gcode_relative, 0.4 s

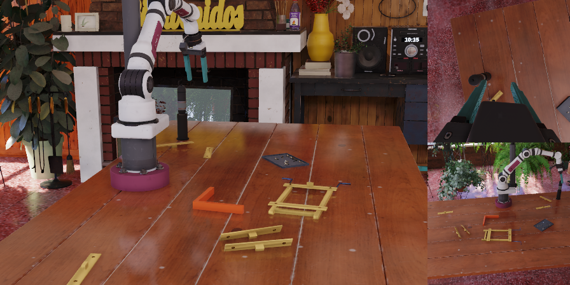R 46 555 238, 3 28 -96, 96 -27 -5, 55. Camera 556 -1611 514, -20 95 -23, 98 20 -1

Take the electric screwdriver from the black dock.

G91 G1 X-56.6 Y19.4 Z6.2 A0.4 B-2.9 C14.4 S55.1
